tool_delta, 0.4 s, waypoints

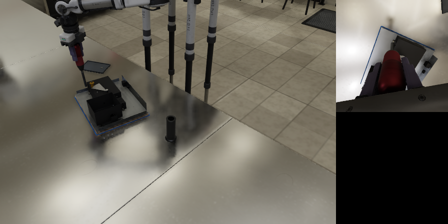R -400 625 1133, 1 100 2, 39 -3 92, 35. Base. Camera 856, 0 64 77, 100 0 0

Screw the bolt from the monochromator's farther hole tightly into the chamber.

R502500512500500500490 B500500500
